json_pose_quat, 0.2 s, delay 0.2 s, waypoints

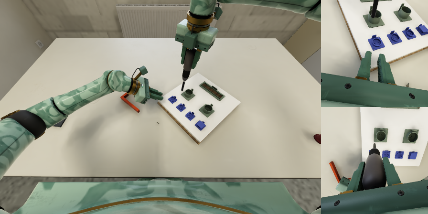R 542 -106 231, 0 0 -100, -57 -82 0, 34. L 509 2 69, 9 -81 -58, -99 -12 1, 15. Base. Head 0 58. Camera 173 0 511, 53 0 -85, 0 -100 0
{"right": {"position": [0.542, -0.106, 0.231], "rotation": [0.001, -0.954, 0.301, -0.002], "gripper": 0.034}, "left": {"position": [0.509, 0.002, 0.069], "rotation": [0.306, 0.669, -0.587, 0.338], "gripper": 0.015}, "base": [0.000, 0.000, 0.000], "head": [0.000, 1.013]}

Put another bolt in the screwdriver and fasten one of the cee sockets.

{"right": {"position": [0.546, -0.109, 0.212], "rotation": [0.001, -0.952, 0.305, 0.003], "gripper": 0.000}, "left": {"position": [0.512, -0.001, 0.047], "rotation": [0.293, 0.681, -0.575, 0.347]}, "head": [0.003, 1.013]}
